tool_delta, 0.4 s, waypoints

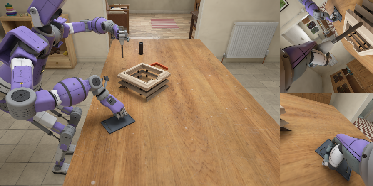R -101 626 730, 11 96 24, 82 5 -57, 4, tips 18 34 106, 18 61 108, 7 44 74, -10 40 66. L -51 343 1143, 97 7 -22, 22 -4 97, 0, tips 35 -63 103, 20 -37 68, 6 -36 68, -9 -33 63. Base. Camera 638, 0 56 83, 100 -1 0

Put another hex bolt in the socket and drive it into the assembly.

R499501512500500500499t500500500i500500500m500500500r500500500 L499500500500501500500t499498499i501492489m500490490r499490489
